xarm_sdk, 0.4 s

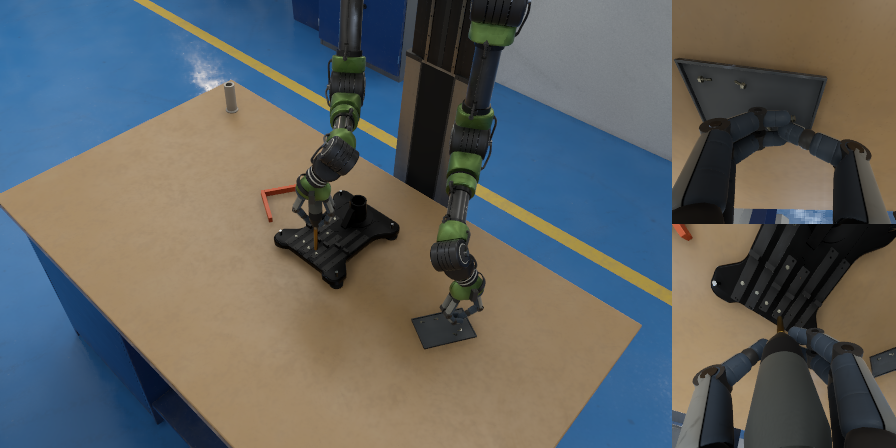R 488 39 184, -6 3 -100, -63 77 6, 19, tips 0 -23 144, 12 13 146, -12 13 147. L 379 460 22, 19 10 -98, -85 52 -11, 0, tips 0 3 128, 12 -3 130, -12 -3 130. Base. Camera 1298 857 1330, -52 -48 -71, -69 72 2
right.set_servo_cartesian([488.5, 39.5, 184.0, 176.6, -1.7, -140.5])
right.set_gripper_position(129)
right.move_thumb(0.0, -22.9, 144.3)
right.move_index(11.5, 13.2, 145.8)
right.move_middle(-11.5, 13.4, 146.6)
left.set_servo_cartesian([379.1, 459.7, 22.2, -173.4, 10.3, -120.3])
left.set_gripper_position(0)
left.move_thumb(0.0, 3.0, 127.8)
left.move_index(11.5, -2.8, 130.0)
left.move_middle(-11.5, -3.0, 129.9)
base.move(0.0, 0.0, 0.0)

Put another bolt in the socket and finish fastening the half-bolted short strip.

right.set_servo_cartesian([489.0, 39.7, 195.5, 176.6, -1.7, -140.5])
right.set_gripper_position(27)
right.move_thumb(0.0, 0.0, 135.3)
right.move_index(11.5, -3.8, 137.8)
right.move_middle(-11.5, -8.6, 135.6)
left.set_servo_cartesian([379.2, 458.7, 37.0, -173.9, 10.3, -120.9])
left.move_thumb(0.0, -0.6, 125.7)
left.move_index(11.5, 0.7, 127.8)
left.move_middle(-11.5, 0.7, 127.5)
